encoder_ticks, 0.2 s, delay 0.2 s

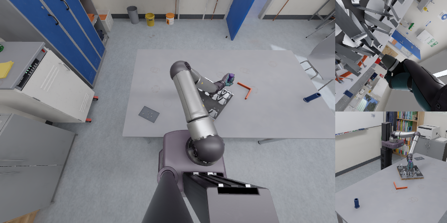R joints -17 83 -48 95 52 -39 -68, 573 -356 166, -2 -100 -8, 99 -1 -11, 0, tips 35 64 103, 20 37 69, 6 35 69, -9 31 65, -21 30 62. Torso joints 746. Base. Camera 2 155 849, 41 1 -91, 1 -100 0
1859,2992,1498,3131,2643,1605,1275,0,35,64,103,20,37,69,6,35,69,-9,31,65,-21,30,62,746,0,0,2048

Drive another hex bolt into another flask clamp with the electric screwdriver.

1851,2992,1493,3135,2654,1603,1264,0,34,66,101,21,45,57,5,43,59,-10,41,55,-21,39,48,746,0,0,2048
